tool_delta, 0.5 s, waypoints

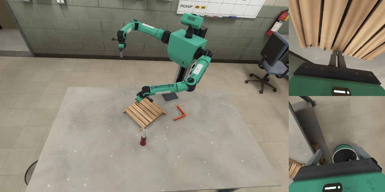R -174 875 1437, 0 100 0, -1 0 100, 106. L 17 1077 942, -32 92 24, -60 0 -80, 6. Base. Camera 1127, 6 73 68, 100 -8 0

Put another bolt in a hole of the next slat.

R500500500500500500500 L501500505500500500494 B500500500
